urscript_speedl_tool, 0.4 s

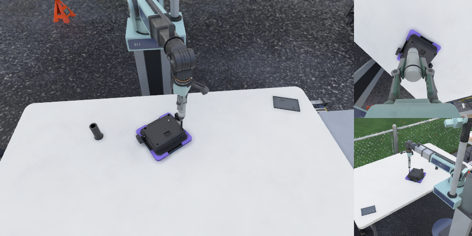R 21 679 598, 0 100 -1, -39 -1 -92, 33. Base. Camera 949, 0 79 61, 100 0 0

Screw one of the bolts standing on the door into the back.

speedl(in_tool([0.000, 0.000, 0.019, 0.00, 0.00, 0.00]), a=5)
rq_move(192)
set_base([0.000, 0.000, 0.000])
